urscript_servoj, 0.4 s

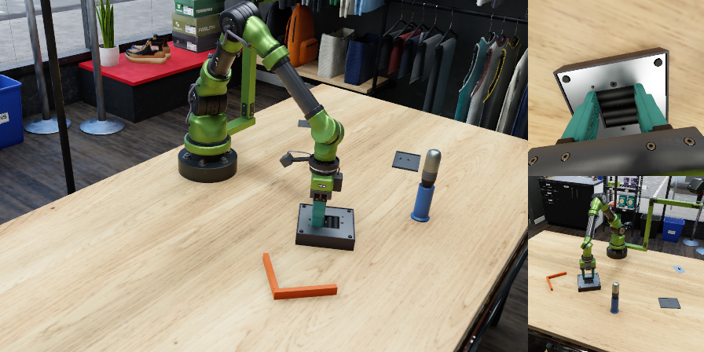R joints 29 33 26 106 -34 53 -37, 409 -61 45, 0 0 -100, -50 86 0, 48. Camera 931 -1023 732, -51 72 -48, 80 60 5
servoj([0.5058, 0.5740, 0.4523, 1.8540, -0.5855, 0.9246, -0.6465])
rq_move(126)

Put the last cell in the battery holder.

servoj([0.5019, 0.5789, 0.4502, 1.8545, -0.5863, 0.9190, -0.6408])
rq_move(153)
